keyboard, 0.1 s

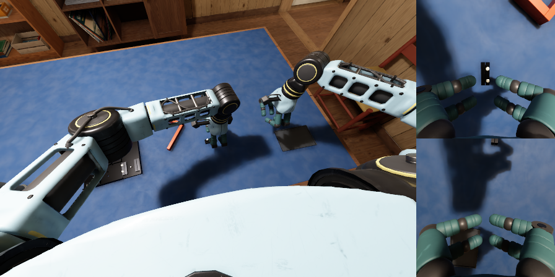R 220 506 329, -20 98 -7, -32 0 95, 9, tips 19 -13 109, 19 13 109, -19 13 109, -19 -13 109. L 20 571 289, -12 99 -2, -23 -1 97, 26, tips 19 21 109, 19 -21 109, -19 -21 109, -19 21 109. Base. Camera 1370, 0 90 44, 100 0 0

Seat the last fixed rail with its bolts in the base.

R> x1 L> a6 f6 s2
